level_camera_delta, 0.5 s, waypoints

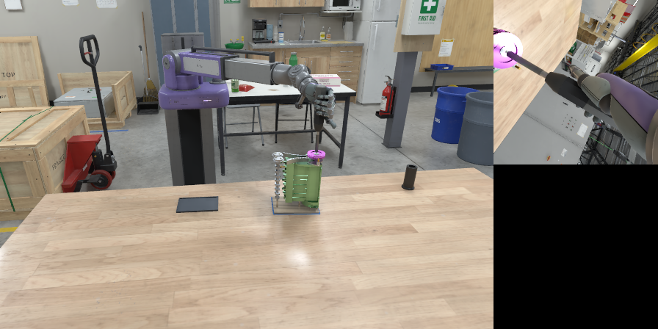R 215 312 1028, -36 30 -88, 93 8 -35, 0, tips 65 96 79, 21 43 88, 5 34 81, -11 32 76, -28 39 72. Base. Camera 659, -1 42 91, 100 1 0

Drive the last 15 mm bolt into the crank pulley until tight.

R500503501500500500500t500500500i500498496m501499494r500499495l500500499 B500500500
